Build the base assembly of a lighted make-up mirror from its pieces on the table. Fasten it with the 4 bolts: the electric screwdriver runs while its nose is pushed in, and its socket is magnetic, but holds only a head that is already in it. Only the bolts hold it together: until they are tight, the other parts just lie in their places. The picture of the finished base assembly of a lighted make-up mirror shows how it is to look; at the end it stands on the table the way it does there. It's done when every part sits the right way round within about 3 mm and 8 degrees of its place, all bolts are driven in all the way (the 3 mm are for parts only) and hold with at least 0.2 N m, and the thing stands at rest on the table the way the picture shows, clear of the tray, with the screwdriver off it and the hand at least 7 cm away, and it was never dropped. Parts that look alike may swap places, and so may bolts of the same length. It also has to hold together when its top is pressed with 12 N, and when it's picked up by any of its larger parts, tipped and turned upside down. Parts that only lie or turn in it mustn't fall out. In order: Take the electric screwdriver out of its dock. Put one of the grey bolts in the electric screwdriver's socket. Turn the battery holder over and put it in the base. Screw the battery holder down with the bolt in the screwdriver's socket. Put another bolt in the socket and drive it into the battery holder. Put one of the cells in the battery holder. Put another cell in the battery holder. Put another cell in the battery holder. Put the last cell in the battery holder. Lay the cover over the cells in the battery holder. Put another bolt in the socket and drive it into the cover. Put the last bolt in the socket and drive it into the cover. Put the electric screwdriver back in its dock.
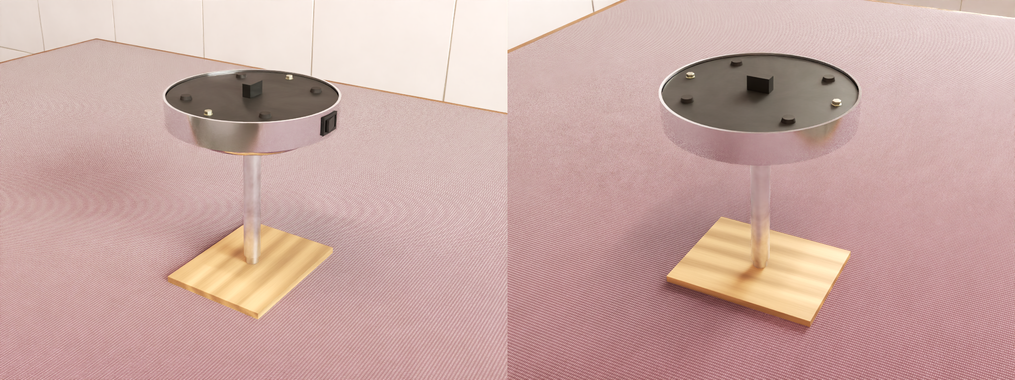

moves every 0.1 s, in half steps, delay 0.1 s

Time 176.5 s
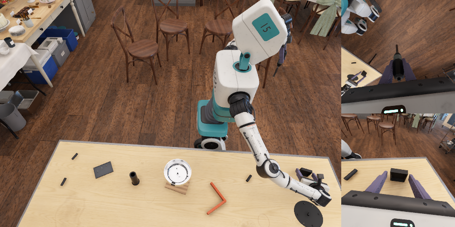C551 R696810381527559576594501465077e611743357 L681722538525596484556499583030e635698608

R500500500500500500497
R500500500500500500497
hold
R500500500500500500497
hold
R500500500500500500497
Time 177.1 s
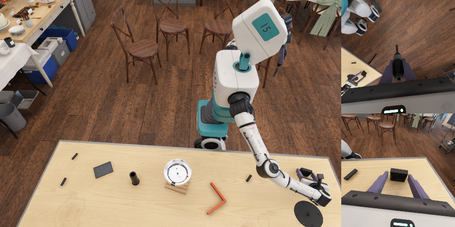C551 R696810381527559576594501465071e611743357 L681722538525596484556499583030e635698608

hold
R500500500500500500497
hold
R500500500500500500497
hold
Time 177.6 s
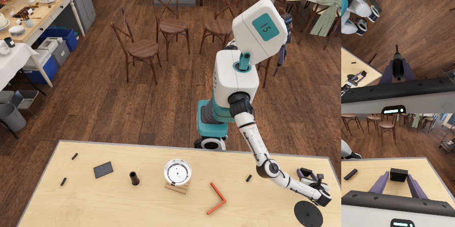C551 R696810381527559576594501465065e611743357 L681722538525596484556499583030e635698608

R500500500500500500497
hold
R500500500500500500497
hold
R500500500500500500497
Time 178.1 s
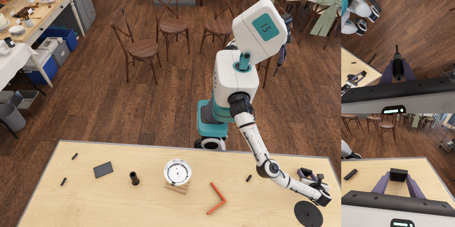C551 R696810381527559576594501465057e611743357 L681722538525596484556499583030e635698608

hold
R500500500500500500497
R500500500500500500497
R500500500500500500497
R500500500500500500497
R500500500500500500497
R500500500500500500497
R500500500500500500497
R500500500500500500497
R500500500500500500497
R500500500500500500497
R500500500500500500497
R500500500500500500497
R500500500500500500497
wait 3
R500496500
R500480500500500500497
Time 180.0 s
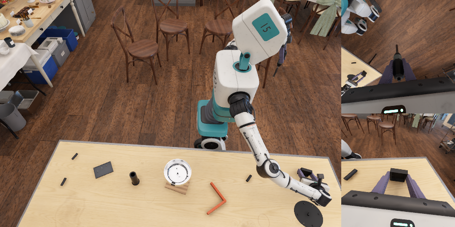C551 R696810381527559576594501465057e612743357 L681722538525596484556499583030e635698608

R500464500499500498497
R500464500499500498497
R498474501
R500486500
hold
